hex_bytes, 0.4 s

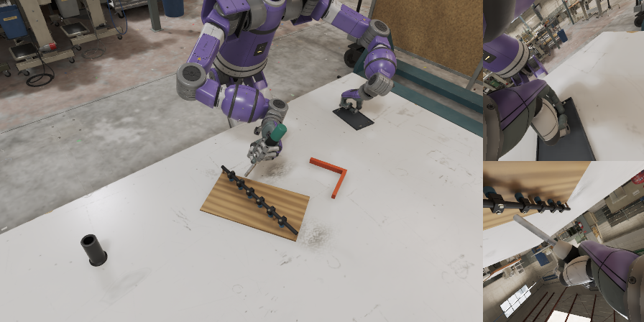R 26 634 692, -72 -27 -64, 55 33 -76, 0, tips 35 64 103, 20 37 68, 5 37 68, -9 34 61. L 464 837 1182, -1 100 2, 56 3 -83, 0, tips 17 -38 106, 18 -57 108, 6 -43 74, -10 -40 66. Base. Camera 1596, 0 69 72, 100 -1 0

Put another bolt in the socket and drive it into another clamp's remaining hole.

800800800800800800FFF8008008008008008008008008008008008007F98037F4800800800FFF8027BC80080C85E7E1800800800800800800800800800
